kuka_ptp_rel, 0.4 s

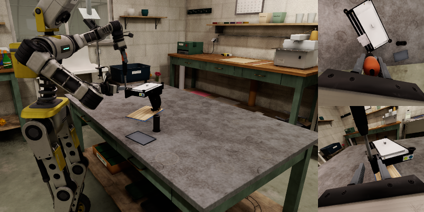R joints 51 2 -102 101 149 49 86, 337 236 973, 56 81 -18, 82 -57 0, 38. L joints 117 69 -95 128 95 -96 77, 369 274 1139, 24 8 -97, 32 -95 0, 34. Torso joints 480. Base. Camera 567 -1196 1336, 1 95 -32, 100 -1 0

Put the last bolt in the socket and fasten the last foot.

R: PTP_REL {A1 0.17, A2 -2.31, A3 0.90, A4 -3.92, A5 0.64, A6 -1.85, A7 0.22}
L: PTP_REL {A1 -0.65, A2 0.23, A3 -0.31, A4 0.35, A5 -0.73, A6 0.57, A7 0.10}
L: GRIP(24.1)
